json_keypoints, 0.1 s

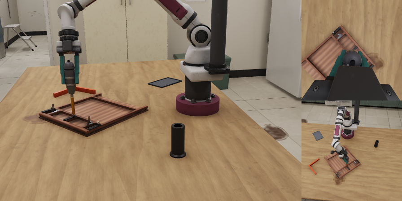R 476 51 918, 3 35 -94, 100 -9 0, 35. Camera 360 1285 1254, -13 -94 -33, -99 14 -2
{"arm": {"points": [472.5, 8.7, 1030.4, 448.7, 53.0, 918.1, 503.7, 48.3, 918.1]}}

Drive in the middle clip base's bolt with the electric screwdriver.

{"arm": {"points": [472.5, 8.7, 1027.4, 465.9, 51.5, 915.1, 486.4, 49.8, 915.1]}}
